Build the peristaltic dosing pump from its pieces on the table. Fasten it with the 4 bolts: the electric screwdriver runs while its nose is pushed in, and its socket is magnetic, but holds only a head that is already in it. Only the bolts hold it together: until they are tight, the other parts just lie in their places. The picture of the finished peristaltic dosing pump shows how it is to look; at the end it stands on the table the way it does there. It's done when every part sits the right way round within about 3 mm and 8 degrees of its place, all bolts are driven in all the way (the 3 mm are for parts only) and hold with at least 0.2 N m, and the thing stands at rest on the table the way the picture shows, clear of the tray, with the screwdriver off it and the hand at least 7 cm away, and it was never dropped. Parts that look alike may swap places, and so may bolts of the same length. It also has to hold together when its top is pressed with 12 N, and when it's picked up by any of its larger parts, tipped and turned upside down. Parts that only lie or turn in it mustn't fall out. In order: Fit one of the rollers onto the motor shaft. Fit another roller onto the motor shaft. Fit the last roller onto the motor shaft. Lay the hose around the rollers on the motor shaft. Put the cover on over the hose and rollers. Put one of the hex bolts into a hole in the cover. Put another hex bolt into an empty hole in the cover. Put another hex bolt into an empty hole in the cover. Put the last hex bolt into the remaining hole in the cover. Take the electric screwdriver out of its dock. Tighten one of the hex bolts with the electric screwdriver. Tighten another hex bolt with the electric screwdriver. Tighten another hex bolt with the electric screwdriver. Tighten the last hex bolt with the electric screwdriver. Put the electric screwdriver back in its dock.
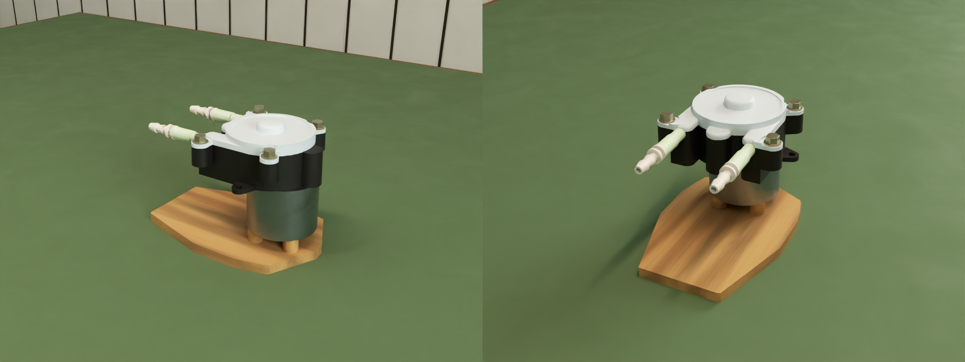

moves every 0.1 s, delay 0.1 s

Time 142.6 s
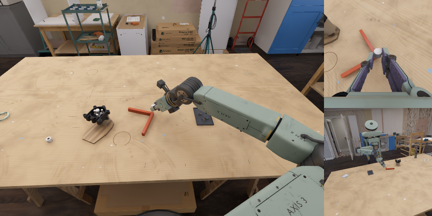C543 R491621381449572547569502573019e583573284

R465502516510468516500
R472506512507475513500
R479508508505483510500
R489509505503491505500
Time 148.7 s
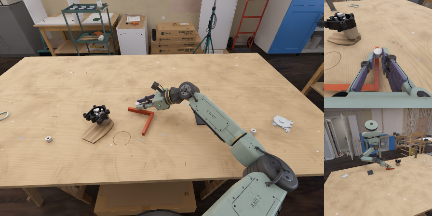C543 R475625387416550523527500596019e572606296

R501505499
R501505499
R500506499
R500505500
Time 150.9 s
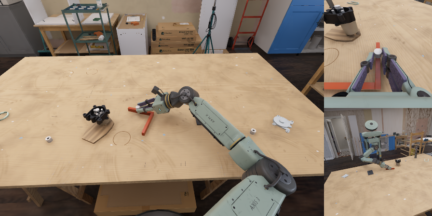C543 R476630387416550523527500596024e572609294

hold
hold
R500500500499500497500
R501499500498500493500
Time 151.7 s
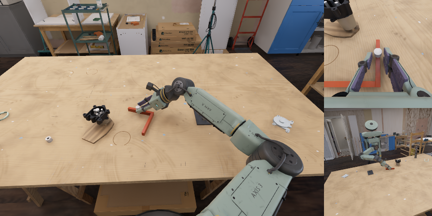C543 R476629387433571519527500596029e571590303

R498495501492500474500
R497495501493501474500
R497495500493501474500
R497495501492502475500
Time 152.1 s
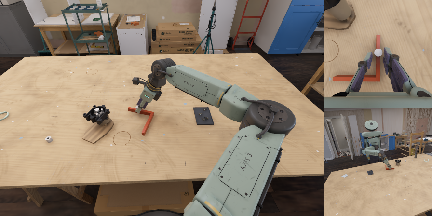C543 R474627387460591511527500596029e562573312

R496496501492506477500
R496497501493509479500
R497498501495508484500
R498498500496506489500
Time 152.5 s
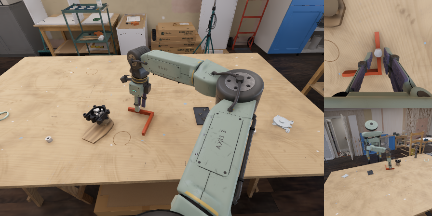C543 R473626387492600502536501593029e545558323

R499499500498504494500
hold
R500500500500500500500
hold
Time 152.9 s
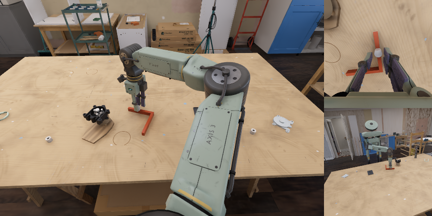C543 R473625387500600500540500592029e538556325

hold
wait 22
R500500500500501500500
hold
R501500500500501500500
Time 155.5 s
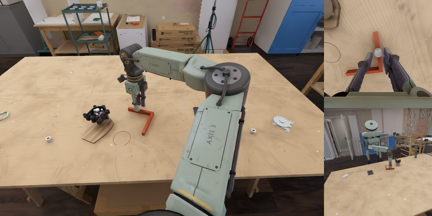C543 R473625387499600500541500591029e538556325

hold
hold
R500500500500500500480
hold
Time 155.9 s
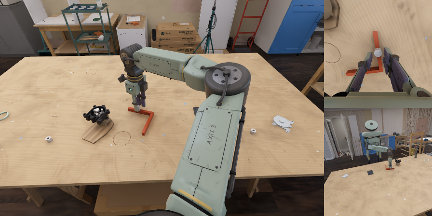C543 R473625387499600500541500591029e538556325

hold
hold
hold
hold
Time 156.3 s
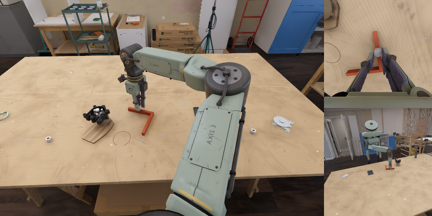C543 R473625387499600500541500591020e538556325

hold
hold
hold
hold
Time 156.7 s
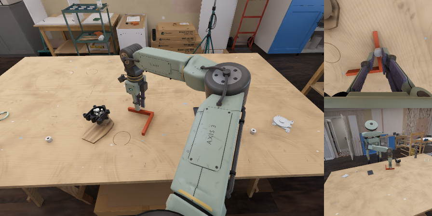C543 R473625387499600500541500591019e538556325

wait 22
R500499500
R500496501
R499491500500499500500
R496485498500497500500
R491480496500493500500
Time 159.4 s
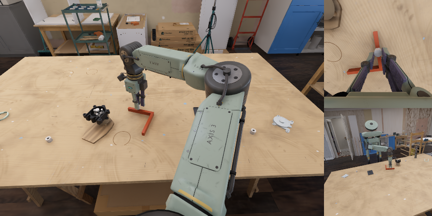C543 R472622387499600500540500592019e538554325

R483475492500486500500
R476473489500480500500
R468473485500474500500
R463474483499470500500
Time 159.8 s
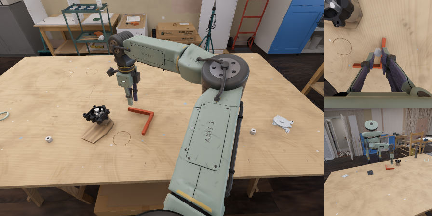C543 R462611382499600500512500599019e533550325

R461478482499468499500
R461482482500468500500
R463487483500469500500
R468492486500473500500
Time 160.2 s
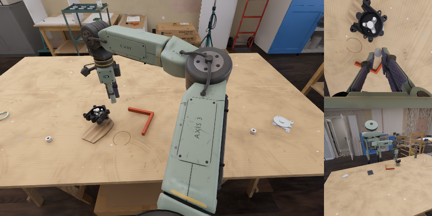C543 R446603375500600500466500594019e524548328

R475499490500479500500
R484504493500487500500
R492507497499494501500
R498506500
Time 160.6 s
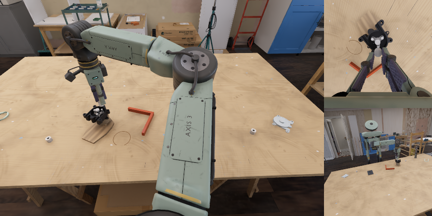C543 R439603371500600500447500585019e519549329

R500503501500500500500
hold
hold
hold
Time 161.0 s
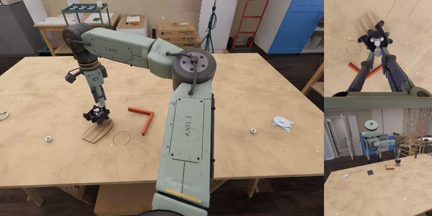C543 R439604371500600499446500584019e519550330

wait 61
R500502500
R500503499
R500504499
R500504499500501500500
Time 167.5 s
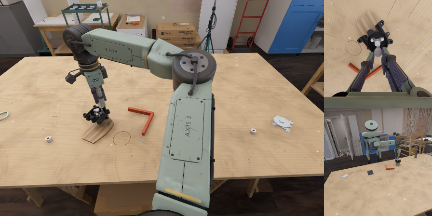C543 R439605371500600499446500584019e519550330

R500505500
R500505500
R499504500
R499503499
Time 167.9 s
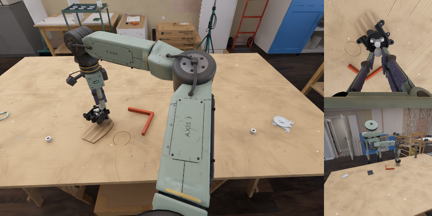C543 R439607371500600499447500585019e519551330

R499503499
R500503500
R500503500
R500503500
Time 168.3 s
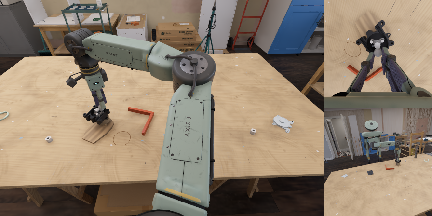C543 R438608371500600499447500585019e519552330

R500503500
R500504500
R500505500
R500505500
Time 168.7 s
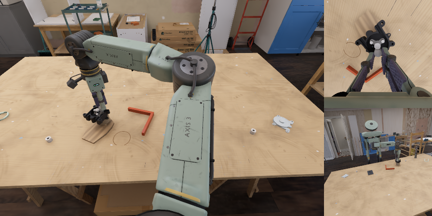C543 R438610371500600499447500585019e519552331

R500505500
R500505500
R500504500
R500502500
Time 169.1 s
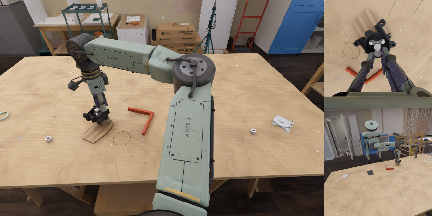C543 R438612371500600499447500585019e519553331

hold
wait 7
R500501500500500500514
R500501500500500500505
hold
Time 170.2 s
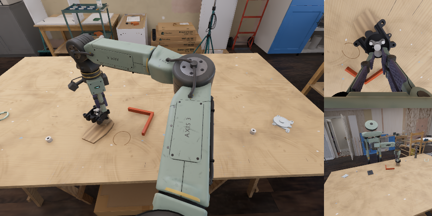C543 R438612371500600500447500585019e519553331

hold
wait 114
R500500500
R500497500
R502493500500501500500
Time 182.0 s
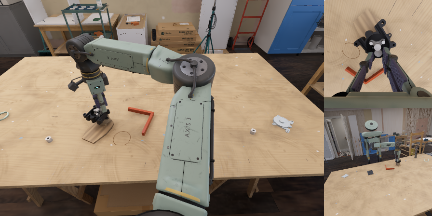C543 R438612371500600500447500585024e519553331

R506488500500504500500
R513487499500509499500
R524489498501517498500
R534493496501524497506
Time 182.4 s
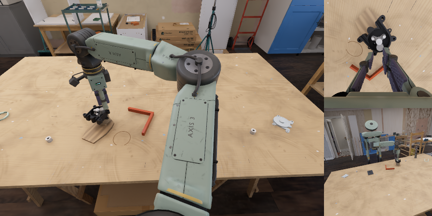C543 R442607370501600500456500590024e521551329

R545498496500531496500e531496488
R550504495500536496500e534502488
R552507495500538495500
R551506495499537495500
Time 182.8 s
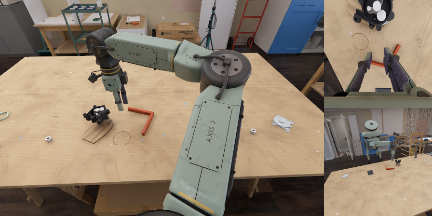C543 R464608369507600499509500600030e537548323

R551505494498538495500
R552505494497539495500
R552504493497538496500
R553504493497538496500e528503480
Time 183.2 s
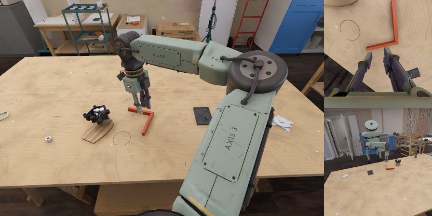C543 R484610367511599491556501583030e546545317

R552505493496538496500e529512483
R551507494495538497500
R552506494495538498500
R553505493495538498500
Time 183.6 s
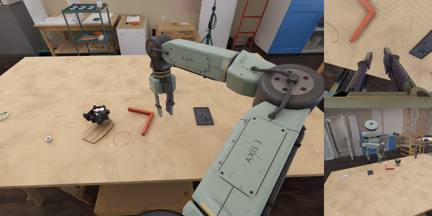C543 R509612364506598479594502533030e562548306

R553504493495538499500
R552504493495538499500
R552504493495538500500
R551504494496537501500
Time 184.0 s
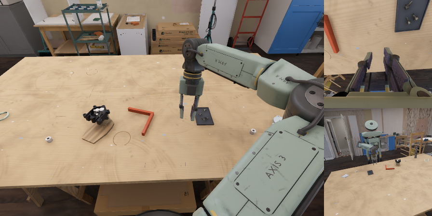C543 R529614362494596472599501484030e569548298

R552504495496537502500
R552504495496538502500
R551505494496538503500
R550505494497537503500
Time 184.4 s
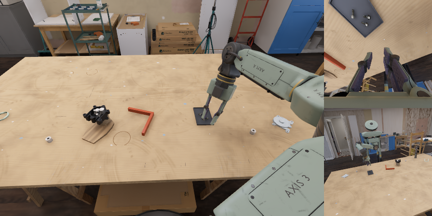C543 R551615360476594475575501433030e577550287

R551505494497537503500
R551504495498537504500
R551504496499537504500
R551505496499537504500
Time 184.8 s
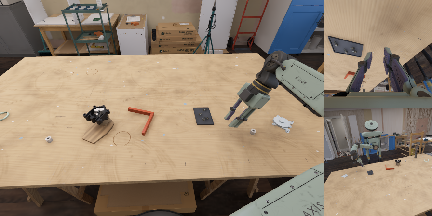C543 R573617358460591489528501404030e583554276

R553505495500538504500
R551506495501537504500
R543508497501533504500
R534510499501527503500
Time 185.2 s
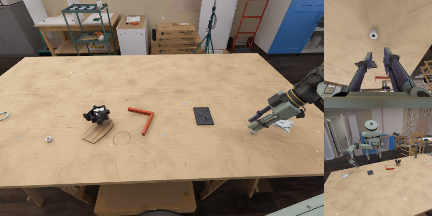C543 R595620356454588513473500404030e587557266

R522512501501519502500
R510511502501511501500
R502510502
R498507502
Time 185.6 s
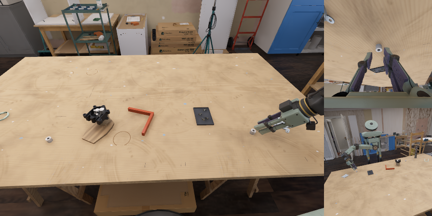C543 R603624357456586525450500413030e589561261

hold
R499501501
hold
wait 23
R499501500500501500500
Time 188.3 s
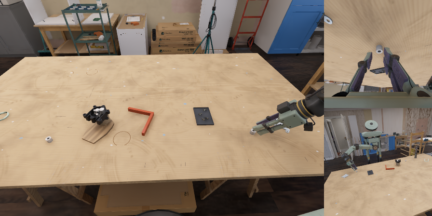C543 R602626357456586525450500413030e589561261

R498503500
R496506500
R495509500
R495510501500501500500
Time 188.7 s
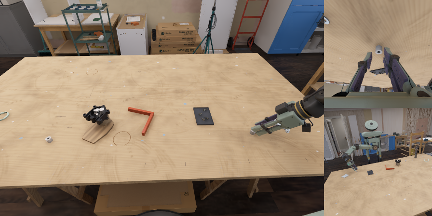C543 R601627357457586526450500414030e589562261

R496509501
R497507501
R498505501
R498502501
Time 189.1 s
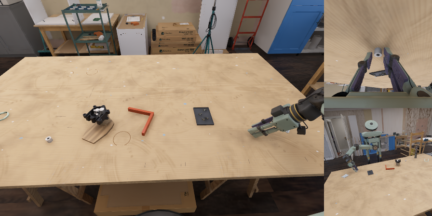C543 R599631358457586526449500414030e589563260

hold
hold
R501500500500500500480
hold
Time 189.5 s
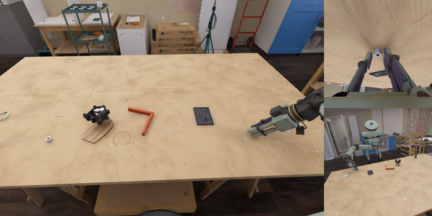C543 R599631358457586526449500414030e589563260

hold
hold
hold
hold
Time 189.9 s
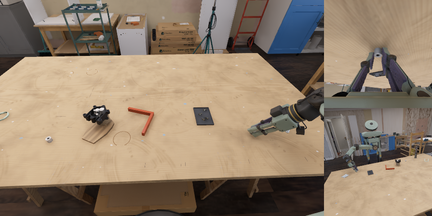C543 R599631358457586526449500414020e589563260

hold
hold
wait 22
R500498500
R500495500
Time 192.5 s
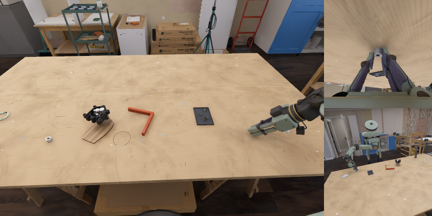C543 R599631358457586526449500414019e589563260

R499490500499497499500
R498488501498493497500
R495488502498485493500
R492489503497478490500
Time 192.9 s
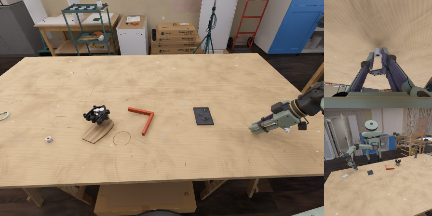C543 R598627358459589520459501409019e588560264

R490491504497471487500
R488494506497465484500
R488495507499462482500
R488496507501462482500
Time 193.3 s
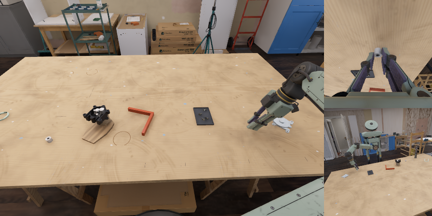C543 R594624360472596502500502400019e585556271

R488496507504463483500
R488495508506462483500e498491495
R488495507508463485500e503497486
R488495508511462486500e506501480
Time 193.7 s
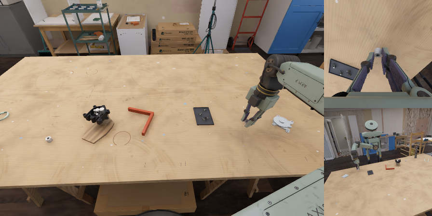C543 R588622363500600502560502420019e583549272

R488495508513463488500e510510475
R487495509514463490500
R487495509516463493500
R486495509517463495500
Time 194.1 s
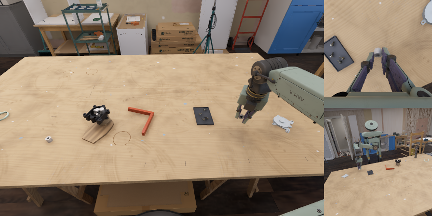C543 R583619367508596526593502464019e587553261

R486495508518462497500
R486495508518462499500
R486495508518462502500
R485495508518462505500
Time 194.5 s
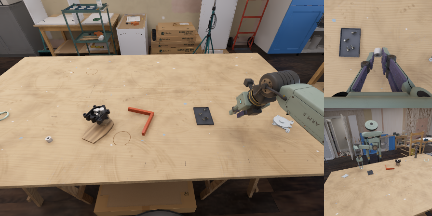C543 R577617370492587548599502513019e590562251

R485495507517462507500
R485495507516462509500
R484495507514462510500
R484496507513461512500
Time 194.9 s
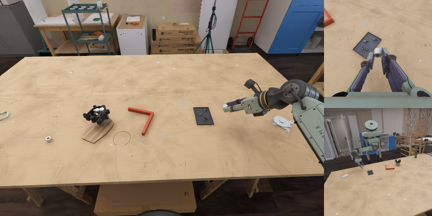C543 R570614373448569551572502570019e591589254

R485496506510465512500
R487496505508470512500
R490496504506477509500e490501540
R493498502504484506500
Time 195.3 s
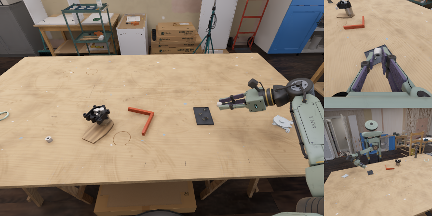C543 R565612375421553531537501593019e588595268

R496498501501492503500
R499499500500497501500
hold
hold
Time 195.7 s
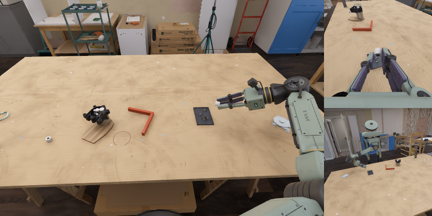C543 R564612375416549524527500596019e585595277

R500500500
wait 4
B501503500
B501508500
B502513500
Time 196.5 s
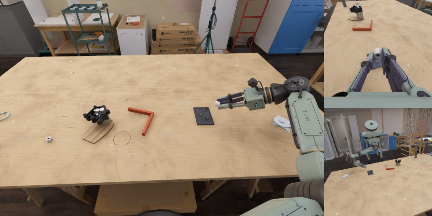C543 R564612375416549524527500596019e585595276

B503517500
B504521500
B505525500
B506529500
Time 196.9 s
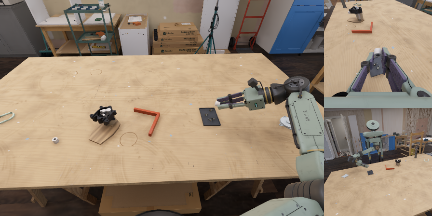C543 R564612375416549524527500596019e586595276

B506533500
B507536500
B507539500
B507541499
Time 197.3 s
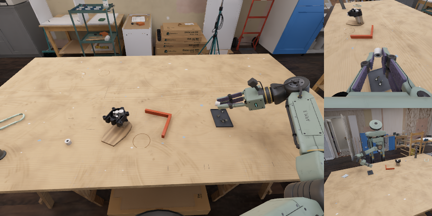C543 R564612375416549524527500596019e587595276

B508542499
B508543500
B508544500
B508545500
